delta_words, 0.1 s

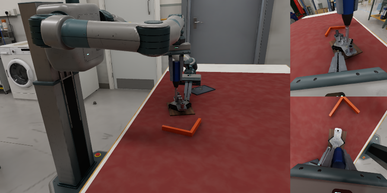R 133 326 1019, 0 100 0, -100 0 -3, 34. L 195 466 1065, -24 51 -83, -96 0 28, 3. Base. Camera 488, -2 38 93, 100 6 0

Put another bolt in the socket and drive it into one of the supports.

R down 4 tipaway 0 close 10 L down 8 near 1 tipaway 1 close 3 B500500500
